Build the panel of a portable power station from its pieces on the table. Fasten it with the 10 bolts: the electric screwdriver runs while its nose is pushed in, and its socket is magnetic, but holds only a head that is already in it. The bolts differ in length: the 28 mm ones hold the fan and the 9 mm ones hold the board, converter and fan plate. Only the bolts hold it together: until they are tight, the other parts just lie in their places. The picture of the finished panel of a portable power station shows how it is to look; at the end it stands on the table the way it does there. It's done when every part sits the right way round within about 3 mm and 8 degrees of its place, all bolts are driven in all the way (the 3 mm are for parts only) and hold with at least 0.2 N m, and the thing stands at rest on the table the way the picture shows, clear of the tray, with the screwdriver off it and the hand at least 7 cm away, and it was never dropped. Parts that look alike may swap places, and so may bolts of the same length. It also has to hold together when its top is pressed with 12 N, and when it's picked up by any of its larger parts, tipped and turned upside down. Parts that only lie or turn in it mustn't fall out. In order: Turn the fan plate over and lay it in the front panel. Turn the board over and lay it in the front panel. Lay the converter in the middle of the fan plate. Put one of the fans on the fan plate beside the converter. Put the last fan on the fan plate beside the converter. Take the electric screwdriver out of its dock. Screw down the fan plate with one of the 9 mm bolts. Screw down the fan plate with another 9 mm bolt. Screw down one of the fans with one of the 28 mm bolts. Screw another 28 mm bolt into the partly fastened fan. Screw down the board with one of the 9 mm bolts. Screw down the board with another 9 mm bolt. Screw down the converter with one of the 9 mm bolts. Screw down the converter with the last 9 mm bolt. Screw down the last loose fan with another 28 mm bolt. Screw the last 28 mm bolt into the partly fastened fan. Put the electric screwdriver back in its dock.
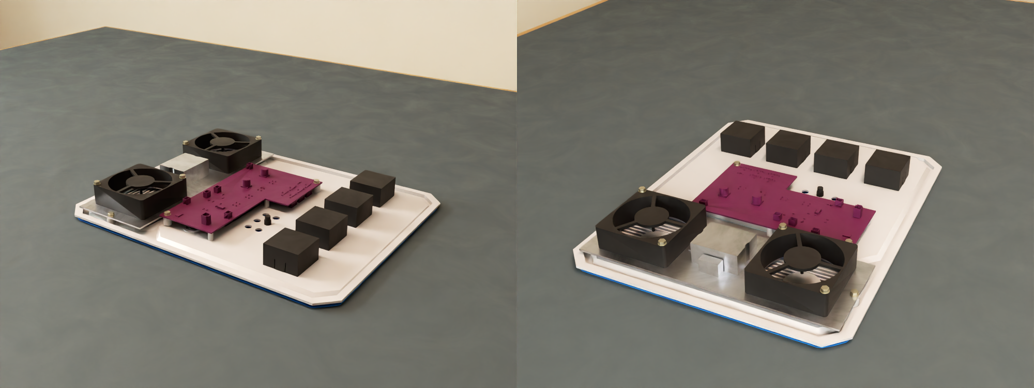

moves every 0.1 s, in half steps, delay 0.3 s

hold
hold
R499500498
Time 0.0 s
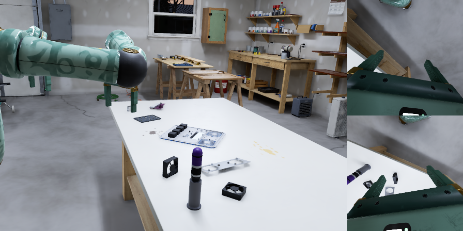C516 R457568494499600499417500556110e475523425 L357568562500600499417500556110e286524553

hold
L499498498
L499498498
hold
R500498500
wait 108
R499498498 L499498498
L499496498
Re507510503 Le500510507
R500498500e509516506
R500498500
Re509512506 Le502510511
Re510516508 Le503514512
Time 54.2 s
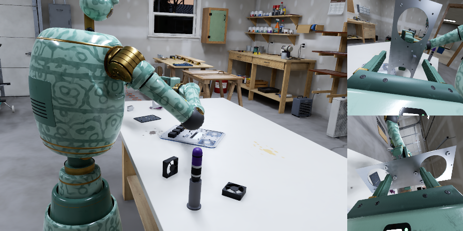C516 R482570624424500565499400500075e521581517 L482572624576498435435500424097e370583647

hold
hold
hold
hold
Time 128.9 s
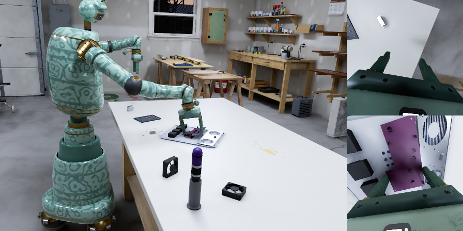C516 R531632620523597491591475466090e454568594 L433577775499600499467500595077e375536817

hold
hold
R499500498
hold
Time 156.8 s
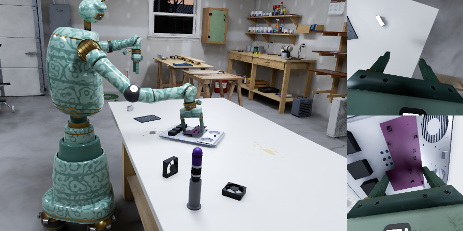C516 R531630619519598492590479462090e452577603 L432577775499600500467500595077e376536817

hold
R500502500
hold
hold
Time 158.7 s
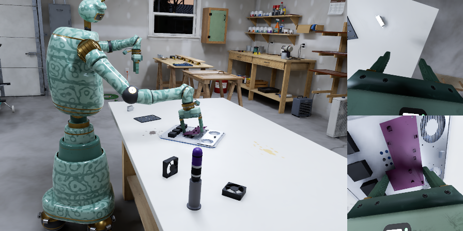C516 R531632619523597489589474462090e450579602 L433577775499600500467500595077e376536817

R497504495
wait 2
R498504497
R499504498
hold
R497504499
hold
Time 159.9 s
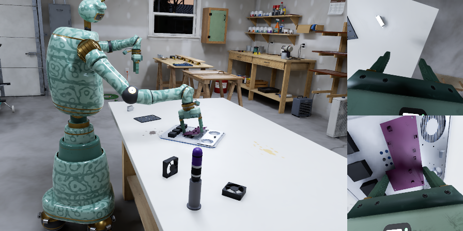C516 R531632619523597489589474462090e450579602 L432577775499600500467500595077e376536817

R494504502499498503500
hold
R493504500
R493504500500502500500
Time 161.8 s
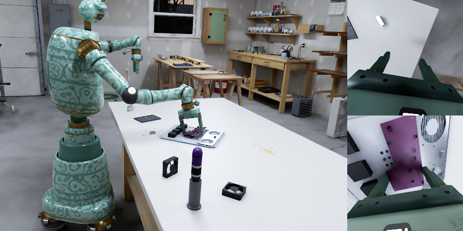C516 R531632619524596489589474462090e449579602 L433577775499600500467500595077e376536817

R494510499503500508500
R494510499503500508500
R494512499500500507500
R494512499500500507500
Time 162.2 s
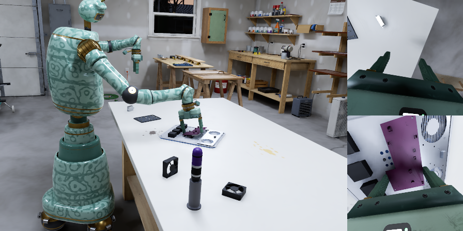C516 R531632619523597490589475462090e450579602 L432577775499600500467500595077e375536817

R494512499500500507500
R494510499501500509500
R494510499500500507500
R494510499500500507500
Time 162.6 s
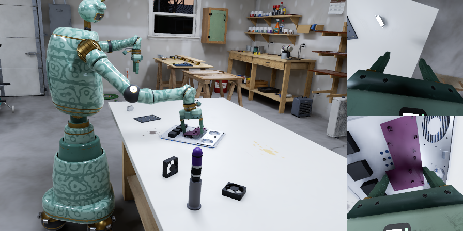C516 R531633619518598492590480461090e452578604 L432577775499600500467500595077e376536817

R496512498500500507500
R496512498501500509500
R496510498500500507500
R497510499500500507500
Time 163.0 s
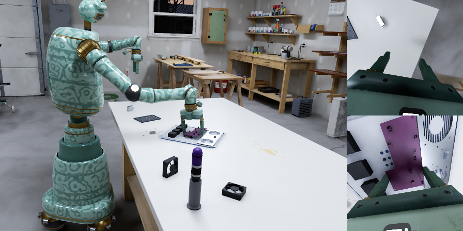C516 R531633619514599494591485461090e453577606 L432577775499600500467500595077e376536817

R497510499502500506500
R497510499502500506500
R497510499
R497510499499498503500
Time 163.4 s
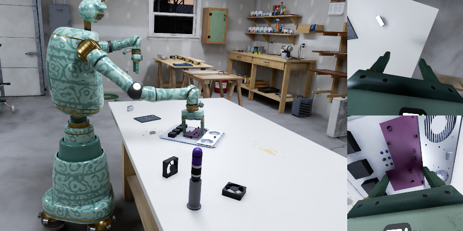C516 R531634619509600496592490461090e456574608 L432577775499600500467500595077e376536817

R497510499499498503500
hold
R497508499498500501500
R497510499498502501500
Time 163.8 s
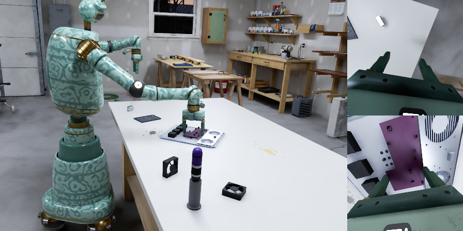C516 R531634619506600497592494461090e457573610 L432577775499600500467500595077e376536817

hold
R499510498
R499510498498502501500
R497510499498500501500
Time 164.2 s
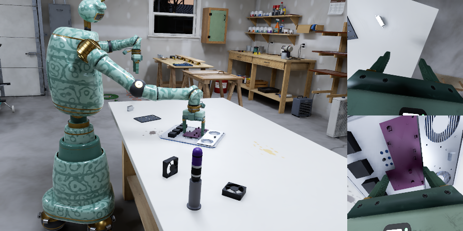C516 R531634619504600498592495460090e458572610 L432577775499600500467500595077e376536817

hold
hold
hold
hold
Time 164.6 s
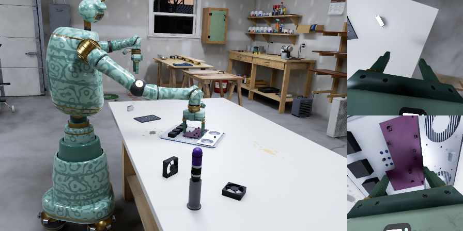C516 R531634619503600498592496460090e458572611 L432577775499600500467500595077e375536817

hold
hold
Re492530552
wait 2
R497508499
R497506499
R497504499500500500514
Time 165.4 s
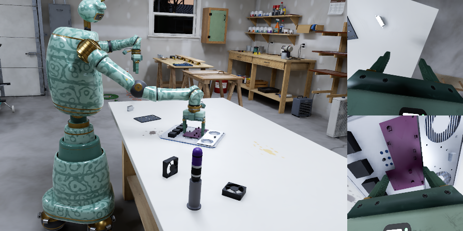C516 R531634619503600498592496461090e458575617 L432577775499600500467500595077e376536817

R497504499500500500506
R500502500
R500496500
hold
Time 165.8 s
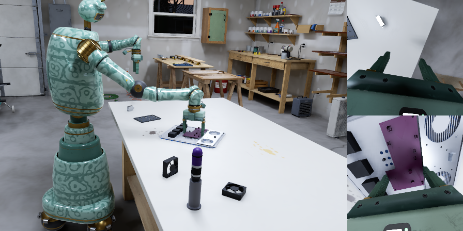C516 R531634619503600498592497461098e457575617 L432577775499600500467500595077e376536817

R498490501
R498482501
R498472501
R498462501
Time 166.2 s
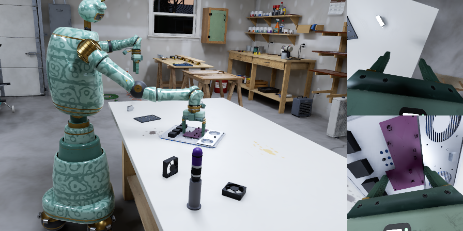C516 R531634619503600498592496461096e457575617 L432577775499600500467500595077e376536817

R500454500
R500452500
R500458500
R499470498
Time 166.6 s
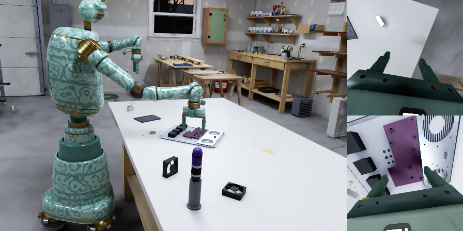C516 R531630619503600498592496460096e457576617 L432577775499600500467500595077e376536817

R499484498
hold
hold
hold
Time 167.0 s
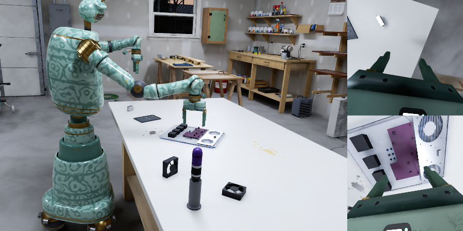C516 R531621619504600498592496461096e458575618 L432577775499600500467500595077e376536817

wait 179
R497498499
R489492498501492494500
R479486497500482486500
R463476492497468475500e438564460
R448466492496454466500
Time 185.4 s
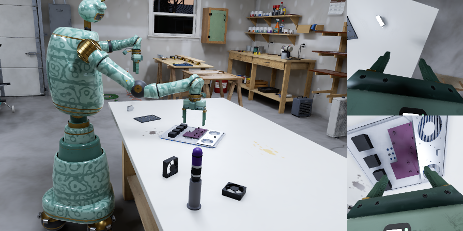C516 R531619619503600498592496460096e458575618 L432577775499600500467500595077e376536817

R439458496495442465500
R436452502492436467500
R435452511486432473500
R434454516485432479500
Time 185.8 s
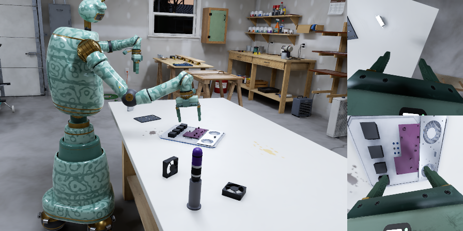C516 R524614618521598499596479482096e445587610 L433578775499600500467500595077e376536817

R436456520483432485500
R435458522479430490500
R437460528478430496500
R440458536477434501500
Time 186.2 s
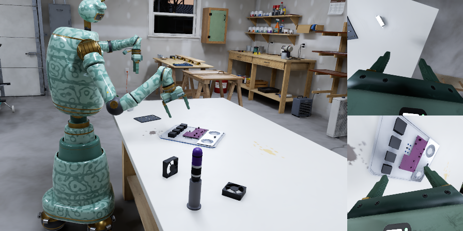C516 R510604620541591507586459531096e430594598 L432577775499600500467500595077e375536817

R443456541474434508500e535426430
R447456546474434515500
R446456552474436522500e576380445
R444454556476438529500
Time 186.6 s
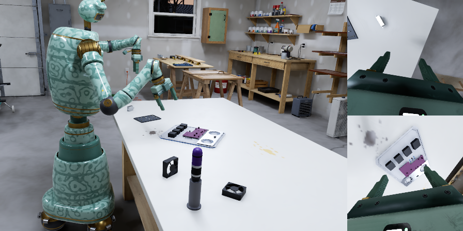C516 R498596625542590512561462570096e427590587 L432577775499600500467500595077e375536817

R446454556478444535500
R452454554480448535500
R465464541485462527500
R478476527492476520500e537448523
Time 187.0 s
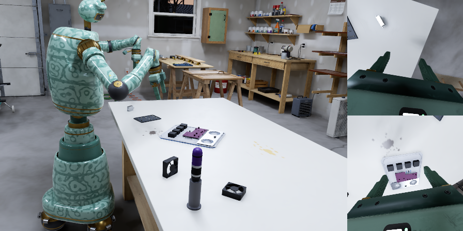C516 R485585638522597509518487598096e442566577 L432577775499600500467500594077e376536817

R489488512496488512500
hold
hold
hold
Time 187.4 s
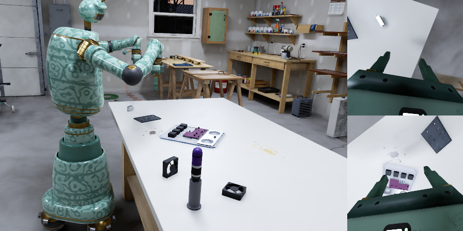C516 R477578647501600500490500600096e455551583 L432578775499600500467500595077e376536817

hold
B499496507
B498486522
B498474540
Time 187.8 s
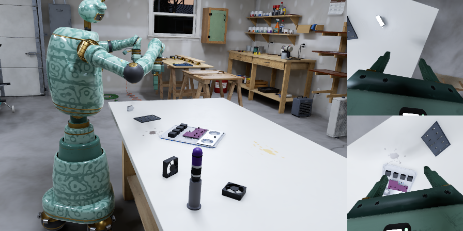C516 R477578647499600500489500599096e456549583 L432577775499600500467500595077e376536817

B497465553
B496461558
B497462557
B497468549
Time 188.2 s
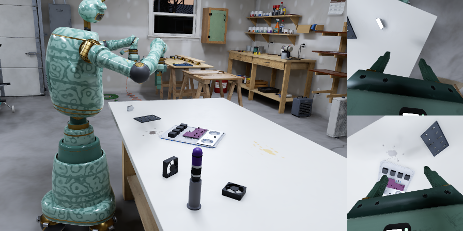C516 R481578650499600500480500598096e463549584 L426577774499600500459500591077e368536812

B498479532
B499490514
hold
hold
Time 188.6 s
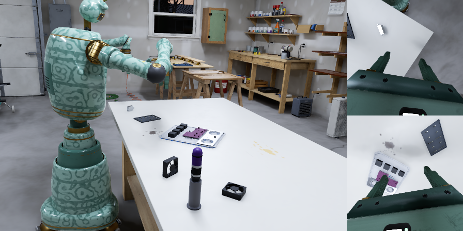C516 R488578654499600500467500594096e481549588 L415577769499600500447500585077e350536797

hold
hold
hold
hold
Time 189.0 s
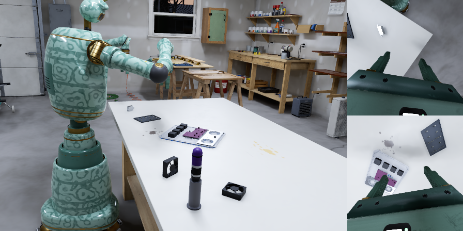C516 R489578656499600499464500593096e484549588 L413577768499600499445500583077e348536795

hold
hold
hold
hold
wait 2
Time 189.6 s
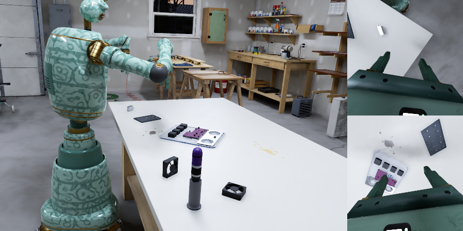C516 R489578656499600500464500593096e484549588 L414577768499600500445500583077e348536795

L499500498500500500479
L499504496496504498500
L499510491489512495500
L498522482480522489500
L498536472472532483500
L499546470469540475500
L500552468471544469500
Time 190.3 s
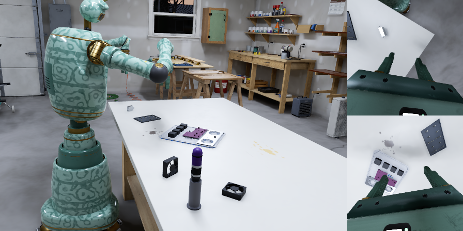C516 R489578656499600500464500593096e484549588 L414579767501600496448504585056e347538795

L501556466477544460500
L502560467484542455500
L500564468493540451500
L500568468502538446500
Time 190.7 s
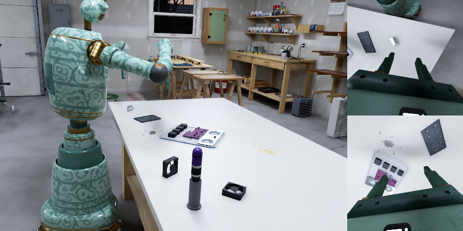C516 R489578656499600500464500593096e484550588 L414587762511596476472526592056e337546793

L502570472509536446500
L504570473516536445500
L501566477521532449500
L499562481523526455500
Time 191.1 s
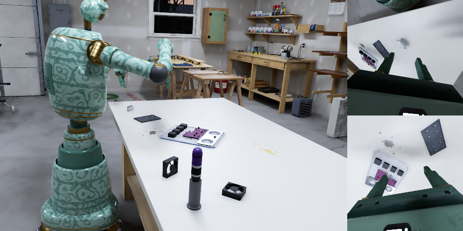C516 R489578656499600500464500593096e484549588 L414602754534585460517536592056e324551789

L497548485521518466500
L496532491514512478500
L497514495508506490500
hold
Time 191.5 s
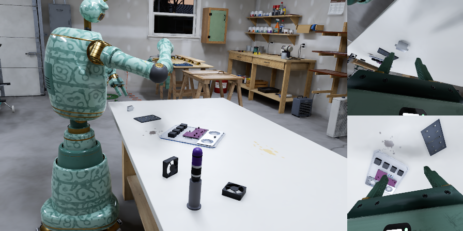C516 R489578656499600500464500593096e484549588 L414617749554574460549512587056e317555785

L499500498
hold
hold
hold
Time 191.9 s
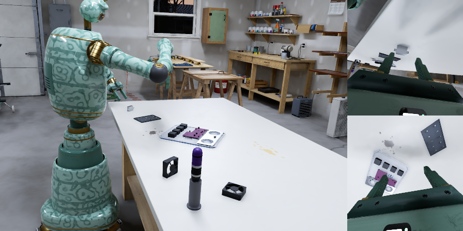C516 R489578656499600500464500593096e484549588 L414621748559571462554500584056e315556784

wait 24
L503502498
L507506493
L514512485
L523522477
L530528472
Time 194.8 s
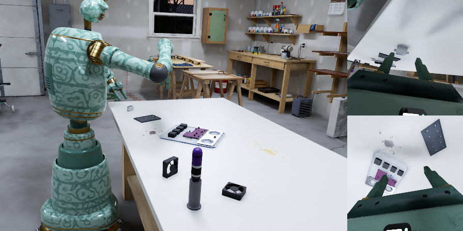C516 R489578656499600500464500593096e484549588 L414621748559571462554501584056e316557784

L535532469499498498500
L533530470
L528526474
L521520481
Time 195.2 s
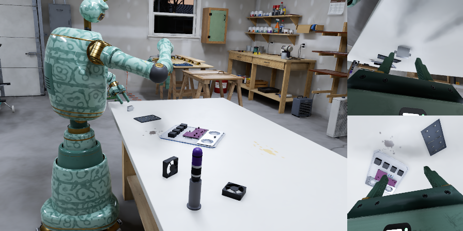C516 R489578656499600499464500593096e484549588 L419626743559571462554501584056e320565782

L514516485
L509512492
L508508494
L507506495
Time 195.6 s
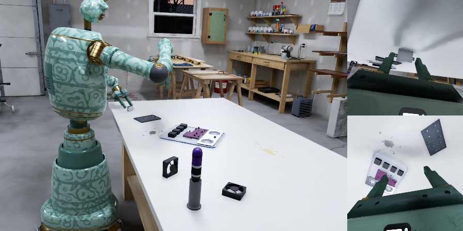C516 R489578656499600499464500593096e484549588 L426632737560571462553501585056e325575778

L505506497
hold
L500500500
hold
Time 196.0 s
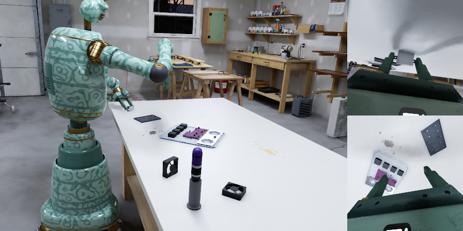C516 R489578656499600500464500593096e484549588 L427634736560571462553501585056e327578777

hold
hold
Le505492507
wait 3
L500500500500500500460
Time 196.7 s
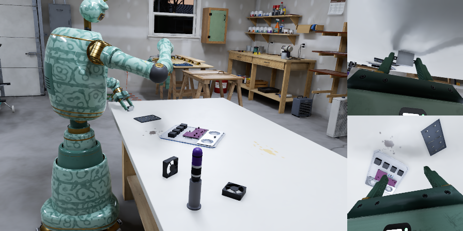C516 R489578656499600500464500593096e484549588 L428634736560571462553501585056e327578777

L500500500500500500460
L500498500500500500490
L500498500500500500490
L499498498500500500490
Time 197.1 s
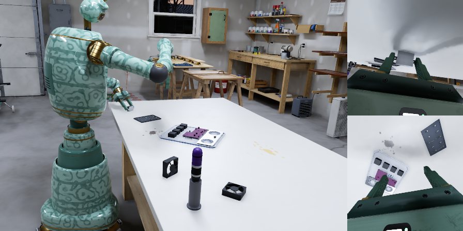C516 R489578656499600500464500593096e484549588 L428634736560571462553501585042e328577777

hold
hold
L500500500
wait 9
L500498500
L500492500
L500484500
L500472500
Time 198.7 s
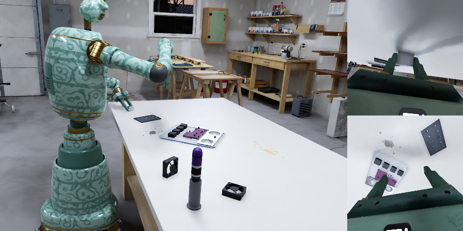C516 R489578656499600500464500593096e484549588 L428634736559571462553501585042e328577777

L500458500502500499500
L510450500507506495500
L524452500513516491500
L546456500522526483500
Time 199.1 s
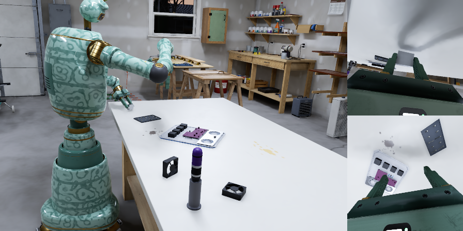C516 R489578656499600500464500593096e484549588 L428630736560571462553501585042e328576778

L563460500532536476500
L572466502538542474500
L573468501542544473500
L570470500542544473500
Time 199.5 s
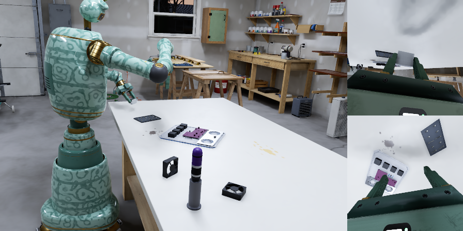C516 R489578656499600499464500593096e484549588 L435620736561570462564484575042e332574781

L569472501542544473500
L569474501544544475500
L567476503545544477500
L566478501546544476500
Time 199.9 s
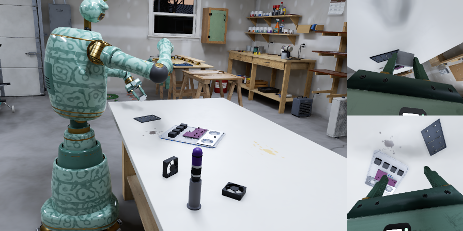C516 R489578656499600499464500593096e484549588 L451614737562569463578452540042e347575781

L566480501546544476500
L566482501547542477500
L566482501547542477500
L564484502549542479500
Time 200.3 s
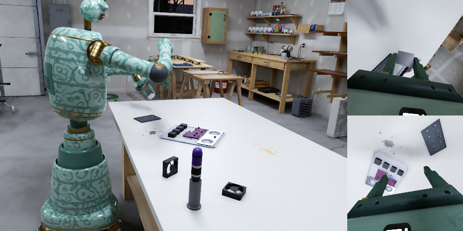C516 R489578656499600499464500593096e484549588 L466609737563570466573432494042e361574781

L563486503551542479500
L562490501551542479500
L562492501551540479500
L563492503552540481500
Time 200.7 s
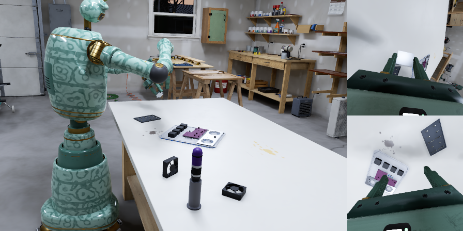C516 R489578656499600499464500593096e484549588 L480606737564571471552432448042e375570778

L561494504554540483500
L560496503554538483500
L558496504554536483500
L551502504549532486500
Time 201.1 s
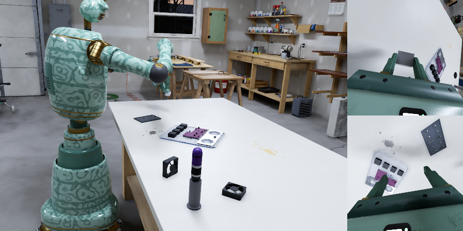C516 R489578656499600499464500593096e484549588 L494604738566572479521455413042e388566773

L541510503541526489500
L526522502526516492500
L511530502514508495500
L504528502
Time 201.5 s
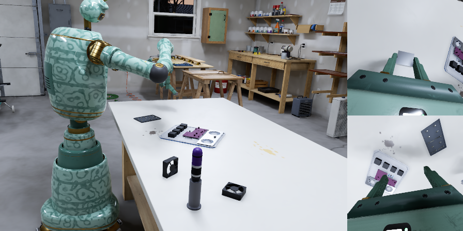C516 R489578656499600499464500593096e484549588 L506605738569571488493489401042e398562766

L499520503
L497510499500500500500
hold
hold
